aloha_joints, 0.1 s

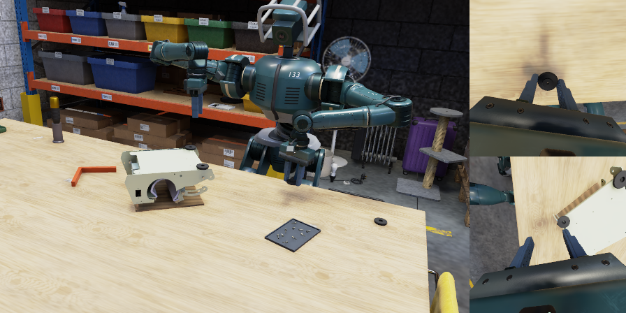R joints 114 49 -96 110 -70 94 -46, 413 -193 244, 1 4 -100, 96 29 2, 58. L joints 88 48 -100 119 -95 79 56, 384 167 57, -1 -4 -100, -26 -96 4, 38. Torso joints 309. Base. Camera 1584 458 579, -86 -37 -35, -41 91 6
[1.544, 0.843, -1.741, 2.073, -1.662, 1.379, 0.971, 0.34, 1.995, 0.861, -1.676, 1.915, -1.228, 1.641, -0.810, 0.53, 0.309, 0.000, 0.000, 0.000]

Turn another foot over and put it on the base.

[1.533, 0.908, -1.655, 2.017, -1.498, 1.313, 0.791, 0.26, 1.937, 0.876, -1.627, 1.912, -1.214, 1.495, -0.798, 0.53, 0.309, 0.000, 0.000, 0.000]
